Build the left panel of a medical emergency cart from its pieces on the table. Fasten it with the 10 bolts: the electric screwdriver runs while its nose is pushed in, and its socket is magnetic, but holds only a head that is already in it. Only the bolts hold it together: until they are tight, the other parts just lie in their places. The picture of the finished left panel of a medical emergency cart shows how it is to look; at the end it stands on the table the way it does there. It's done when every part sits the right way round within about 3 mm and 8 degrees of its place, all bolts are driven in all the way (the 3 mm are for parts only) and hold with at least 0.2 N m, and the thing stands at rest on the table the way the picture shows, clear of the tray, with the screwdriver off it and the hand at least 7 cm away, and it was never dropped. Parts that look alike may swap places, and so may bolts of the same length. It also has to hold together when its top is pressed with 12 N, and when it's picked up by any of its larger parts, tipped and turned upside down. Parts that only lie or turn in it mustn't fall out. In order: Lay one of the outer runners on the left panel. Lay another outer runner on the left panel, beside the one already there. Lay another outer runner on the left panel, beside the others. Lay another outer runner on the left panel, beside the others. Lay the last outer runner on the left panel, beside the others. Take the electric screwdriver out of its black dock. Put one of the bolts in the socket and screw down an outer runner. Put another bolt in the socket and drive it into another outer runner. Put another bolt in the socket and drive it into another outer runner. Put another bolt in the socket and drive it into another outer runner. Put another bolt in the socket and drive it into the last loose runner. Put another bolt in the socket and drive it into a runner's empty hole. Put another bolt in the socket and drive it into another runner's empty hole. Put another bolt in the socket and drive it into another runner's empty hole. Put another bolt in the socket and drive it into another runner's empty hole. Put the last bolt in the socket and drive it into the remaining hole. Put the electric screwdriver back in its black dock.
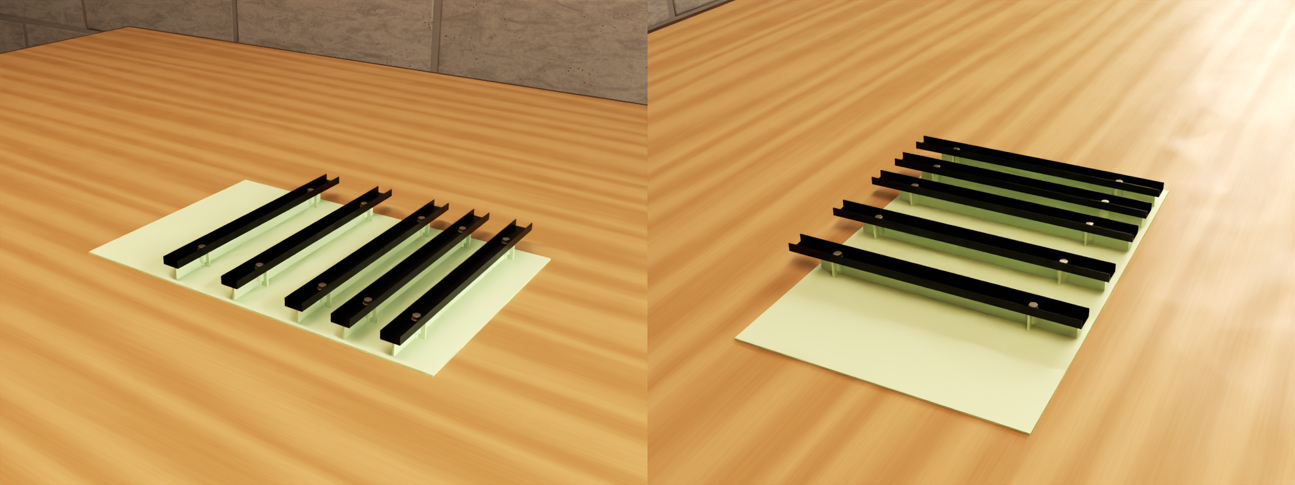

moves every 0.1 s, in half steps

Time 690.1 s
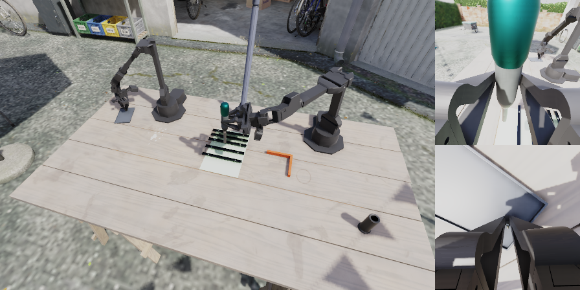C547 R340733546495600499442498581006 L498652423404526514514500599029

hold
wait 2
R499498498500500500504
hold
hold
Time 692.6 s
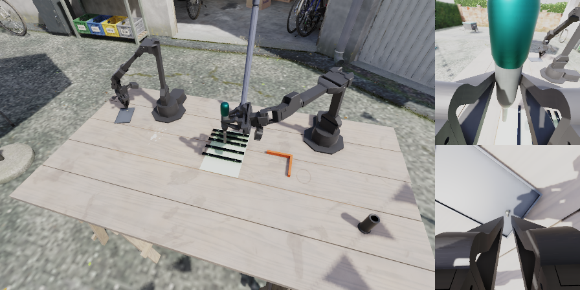C547 R342727547495600498442498581010 L498652423404526514514500599029

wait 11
R499492503
R499496503501500502500
R499500503
R499506503
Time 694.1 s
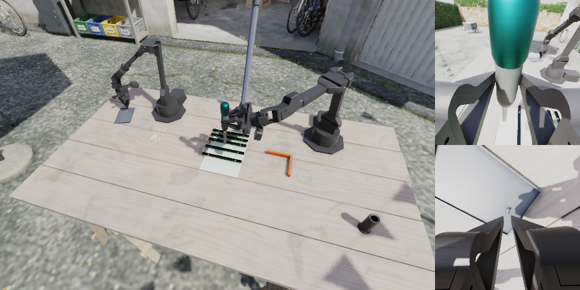C547 R342727548495600498442498581010 L498652423404526514514500599029

R499512504
R499520504500498500500
R499526504
R501526504
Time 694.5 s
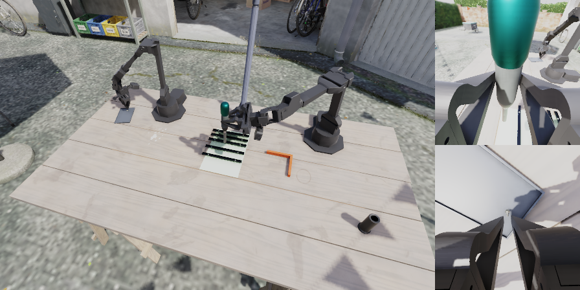C547 R342730548495600498441498581010 L498652423404526514514500599029

R501522502
R501518502
R499512503
hold
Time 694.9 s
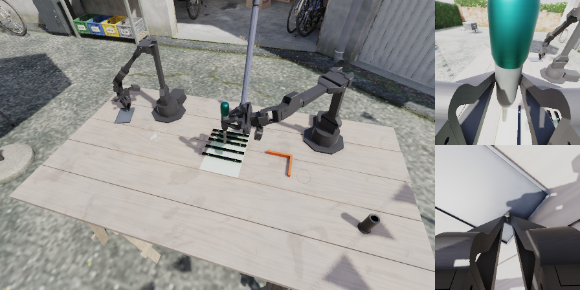C547 R342733548495600498441498581010 L498652423404526514514500599029

hold
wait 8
R499502503500502500490
hold
hold
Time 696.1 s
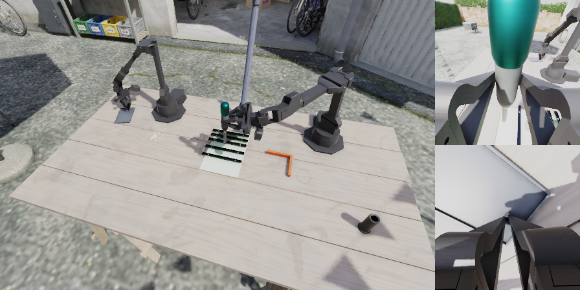C547 R342733548495600499441498581003 L498652423404526514514500599029

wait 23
R498498501501500502500
R489490500501498504500
R485480499500498506500
R483474500
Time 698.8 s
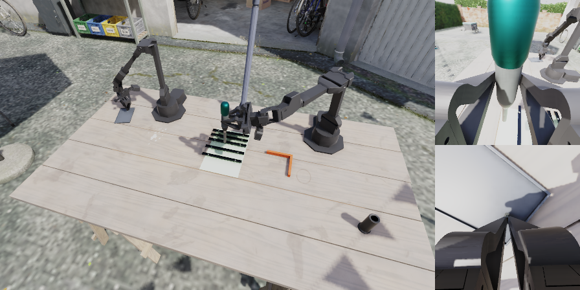C547 R342733548495600498441498581002 L498651423404525514514501599029

R482464496501496508500
R477454489499494509500
R476450472497490510500
R472452448490482508500
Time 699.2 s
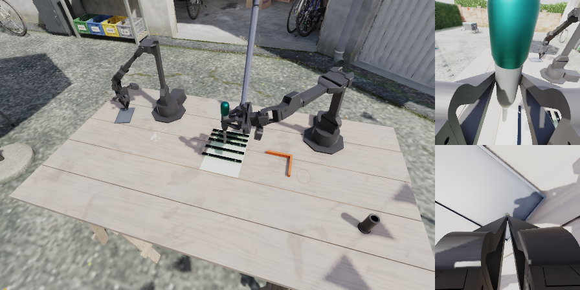C547 R341729546495600497439499579002 L498651423404525514514501599029

R468458420486474509500
R464464392481468511500
R464470371477464514500
R466474359475460513500
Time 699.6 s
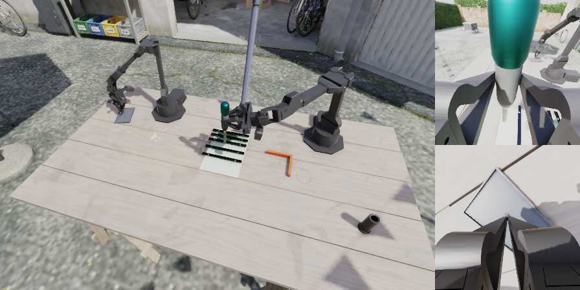C547 R338725530493599486426504567002 L498651423404525514514501599029

R474478352474460511500
R482480350474460511500
R491480346474460511500
R500476348474460511500
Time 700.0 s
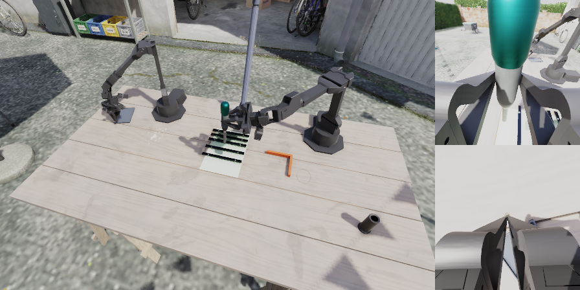C547 R337724507494596471413509548002 L498651423404525514514501599029

R511474348474462509500
R519470347473462507500
R527470347473464507500
R537470350473464507500
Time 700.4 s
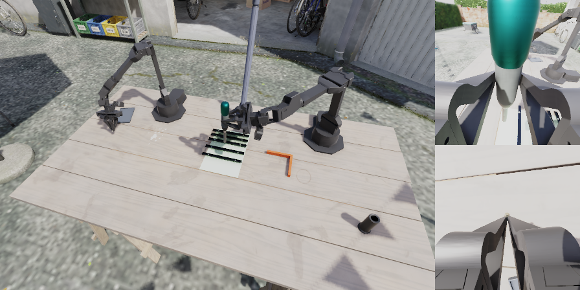C547 R342721484500591458404512527002 L498651423404525513514501599029

R546470353471464508500
R556470358472464505500
R564468361472466505500
R568468366472466504500
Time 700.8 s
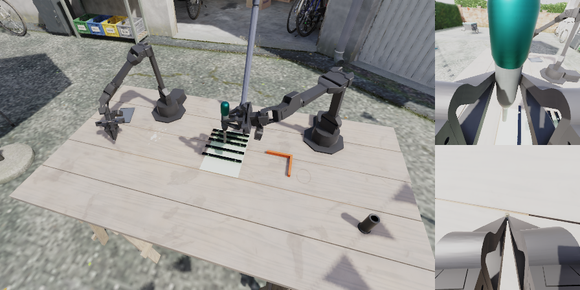C547 R352719463508585447401513505002 L498651423404525513514501599029

R574466371472468504500
R579464375473468501500
R589464378473468501500
R597462382473468501500
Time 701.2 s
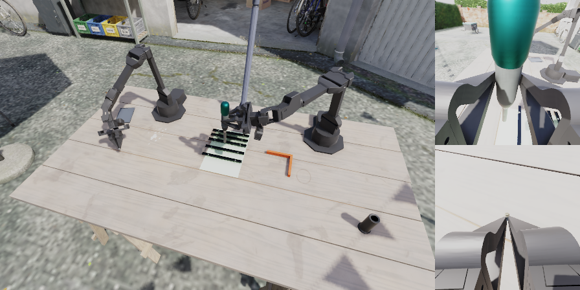C547 R366716444519577439402513485002 L498651423404525513514501599029

R605462387473470501500
R607462395472470499500
R612462402474472498500
R617462409474472498500
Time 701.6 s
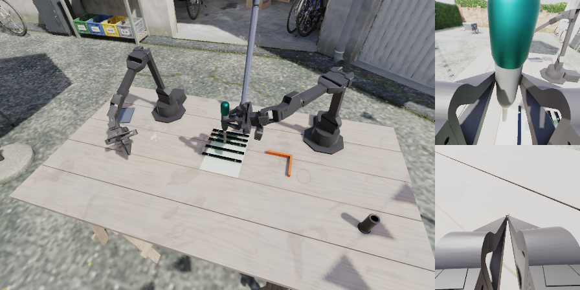C547 R384713429531569435406511468002 L498651423404525513514501599029

R625460414474472498500
R631460421475472496500
R633460426475474496500
R634458434475474494500
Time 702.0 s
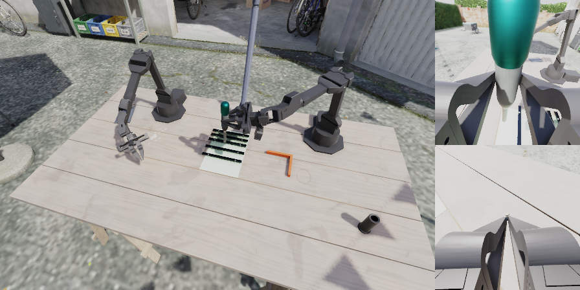C547 R405710418543561433413509452002 L498651423404525513514501599029

R635458445477474493500
R638458452477474493500
R642458459478476493500
R646456464478476491500
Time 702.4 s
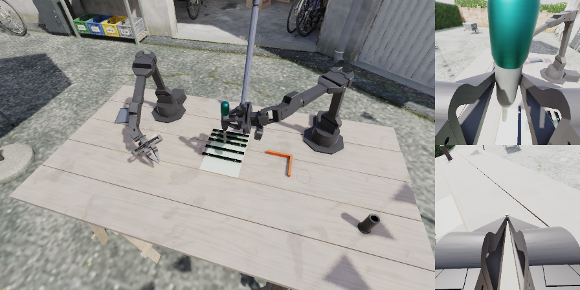C547 R427706412554553435421507440002 L498651423404525513514501599029

R649456472478476491500
R647456479478478491500
R647456485480478490500
R648456493480478490500
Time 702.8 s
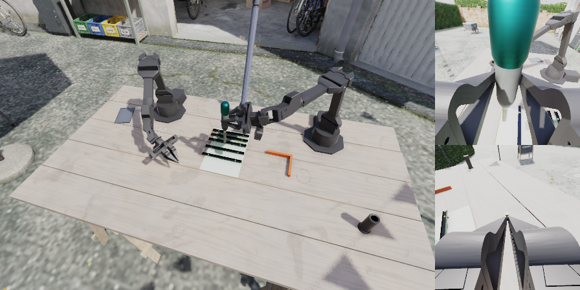C547 R450703410565545438429504429002 L498651423404525513514501599029

R649456501482478489500
R649456510482480489500
R648458518483480489500
R647460527483480489500
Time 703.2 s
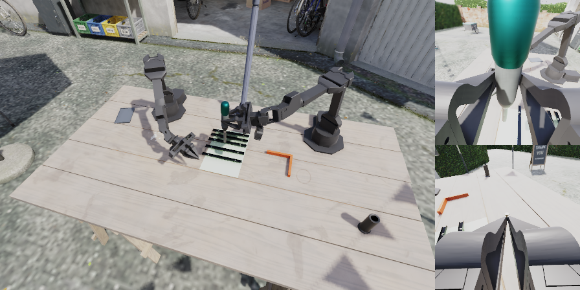C547 R473700413574537443438502421002 L498651423404525513514501599029

R643460533485480488500
R635458534485482488500
R619450531487484488500
R594432527487488488500
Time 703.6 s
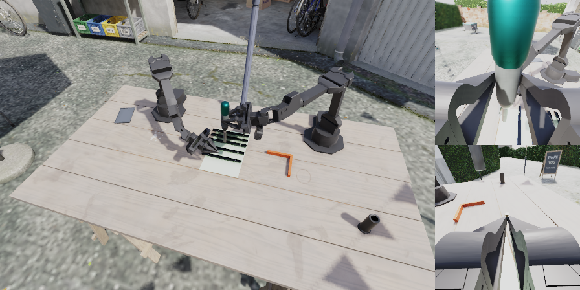C547 R494697420581531450447501415002 L498651423404525513514501599029

R568420519487492488500
R539418510
R520418502
R510420499
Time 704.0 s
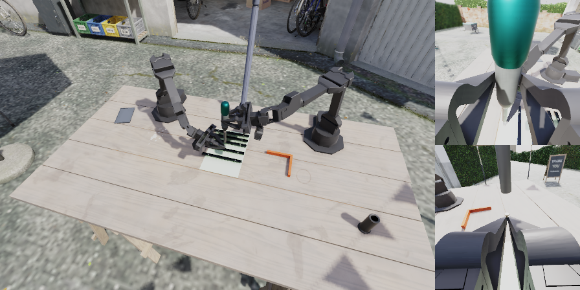C547 R500692422583529451449501414002 L498651423404525513514501599029

R506428498
hold
hold
hold
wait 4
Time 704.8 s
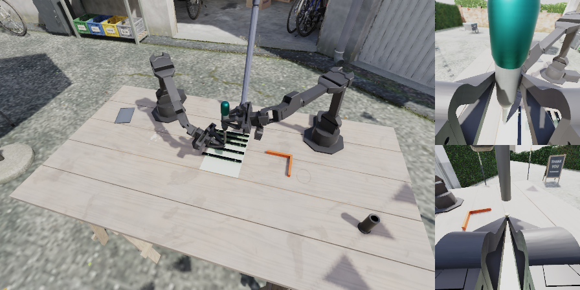C547 R500691422582529451449501414002 L498651423404525513514501599029

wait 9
R506444498
R504432499
R501422497490500495500
R501416497
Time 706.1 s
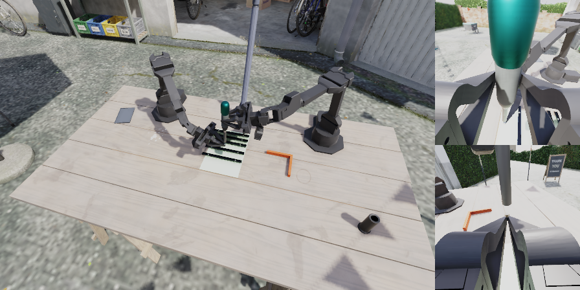C547 R500688422582529451449501414002 L498651423404525513514501599029

R499420498
R501426497
R501432497
R501436497
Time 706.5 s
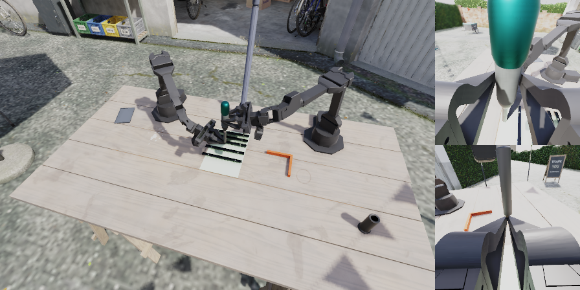C547 R500685422582529451449501414002 L498651423404525513514501599029

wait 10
R499442498 L506454504497498510500
L502468506500500506500
R499438496 L502476506499500504500
R496436495489500491500 L501484508
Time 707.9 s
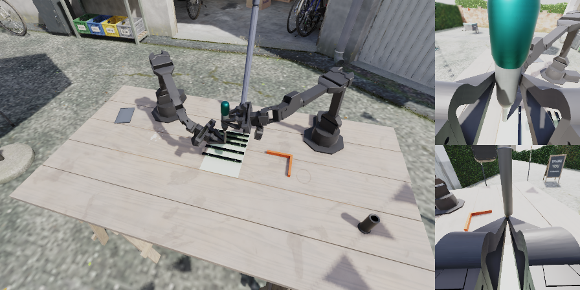C547 R500685422582529451449500414002 L498651423404525513514501599029

R495434493 L501486508501502502500
R495434491489502491500 L499486509
R496442489491502493500 L500482506499502503500
R495454487 L499476503498500505500
R498456488493500492500 L500474500496502506500
R500454487493496492500 L500474500496506506500
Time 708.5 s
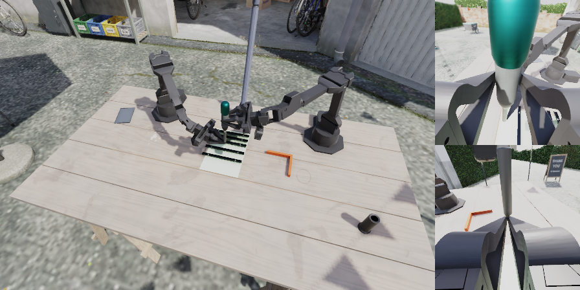C547 R500685422583529452450500414002 L498651423404525513514500599029

R502452487493490492500 L500476500496512506500
R502452489491484493500 L501476497498516505500
R504452488491480493500 L502476499498520505500
R505452490491478493500 L502478499495522504500
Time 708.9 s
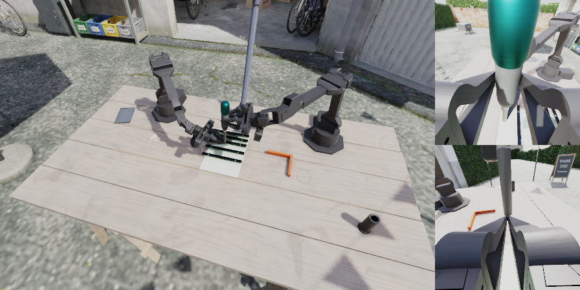C547 R500685422586529458456500410002 L498651423405525521522501598029

R502452489491478493500 L503478501495524504500
R503452490491478493500 L501478502495524504500
R503454490492478494500 L501480502498524505500
R503454490492478494500 L503480501498522505500
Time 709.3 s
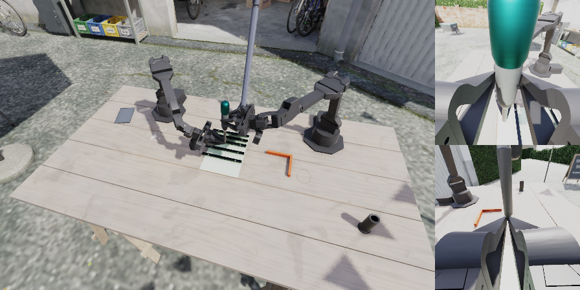C547 R500684422591528469468500405002 L498651423409525533534501594029

R503454490492478494500 L503480501499522504500
R503452490491478493500 L503478501497522503500
R501452491493478492500 L503478501497524503500
R501454491493478492500 L503478503497524503500
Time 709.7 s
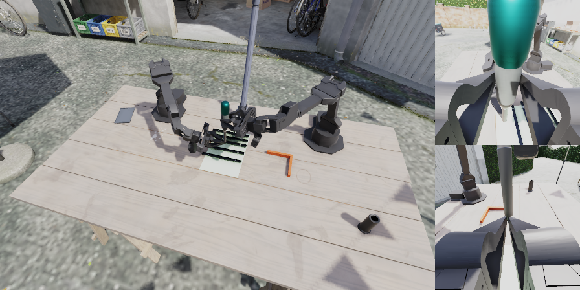C547 R501684421594528481481500402002 L498650424414525544546501589029

R501454491493478492500 L505480502499524503500
R499456492491478493500 L505480502499522504500
R499454492492478494500 L505478502499522504500
R497456492492478494500 L505480502498522505500
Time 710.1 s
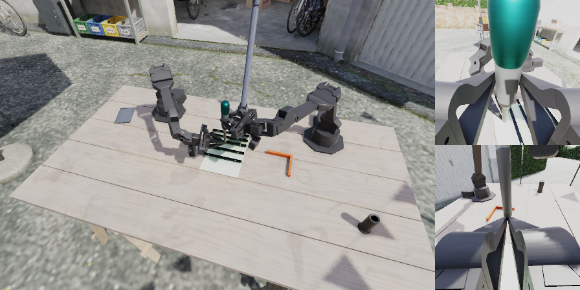C547 R501684422596528494494500400001 L498651424420525555557501582029

R499454492492478494500 L504478501498524505500
R499456492493478492500 L505480502497524503500
R499456492493480492500 L504480501499520503500
R500456494493484492500 L505480502497516503500
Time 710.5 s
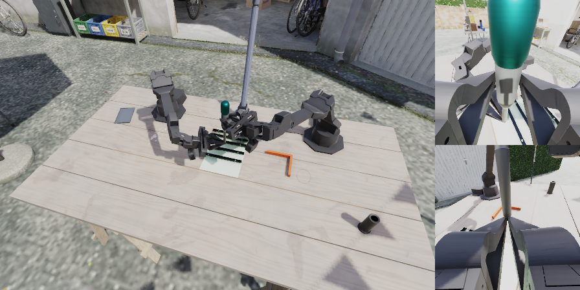C547 R502684421596527506506500400002 L498651425428525565567501574029

R499450498491490493500 L508472506498510505500
R501440504489498493500 L510464511496504508500
R502438506489502493500 L510462511496498508500
R502438506489504493500 L510462509
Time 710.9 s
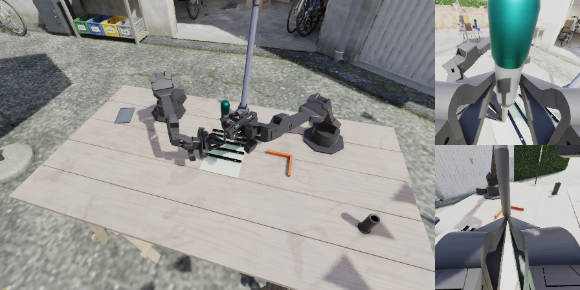C547 R502684421596527510510499401002 L499651425430525567570501572029

R501444504489504493500 L510460509496496508500
R501450502492504494500 L509456507
R500454500
L509454507
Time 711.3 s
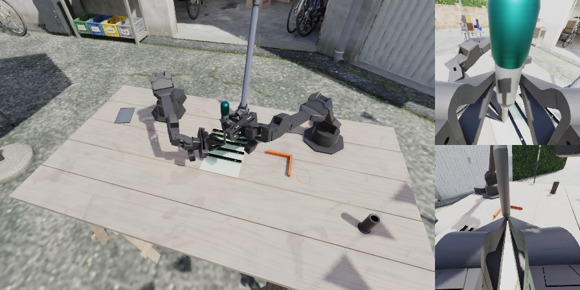C547 R502684421596528508509499400002 L498651425429525566569501573029

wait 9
R501450504
R504444505491500493500 L510454511
R505440507489500493500
R505438507489504491500 L508456512494496508500
R505438507489508491500 L508458512494492508500
R503436508490514491500 L508458512494486508500
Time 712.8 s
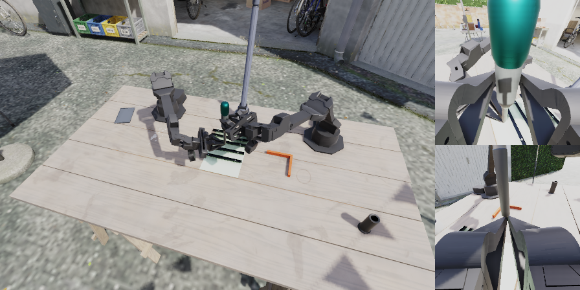C547 R502684421596527506507499400002 L498651425428526565567501574029

R503436508491518493500 L508456512494480508500
R503438508491522493500 L508458512494478508500
R503440508489524493500 L510458511496478508500
R501442508491524493500 L508460512496478508500
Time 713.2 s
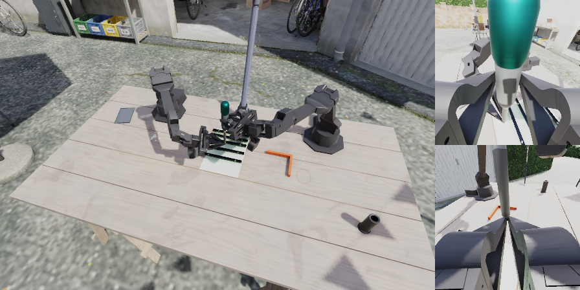C547 R501684421596528496496499400002 L498651424421526556558501581029

R501442508491524493500 L508460510496478508500
R500444506491524493500 L508460510496478508500
R500444506491524493500 L507460508494476508500
R500444506491524493500 L509462507494476508500
